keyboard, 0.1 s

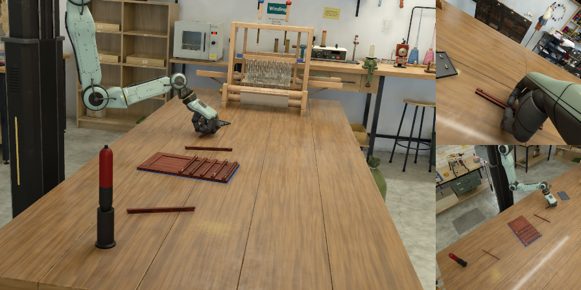R -12 564 2115, 3 99 13, 97 0 -24, 0, tips 23 43 128, 25 70 130, 8 54 76, -13 52 67. Base. Camera 566, 2 28 96, 100 -7 0

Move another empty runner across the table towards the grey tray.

> f1
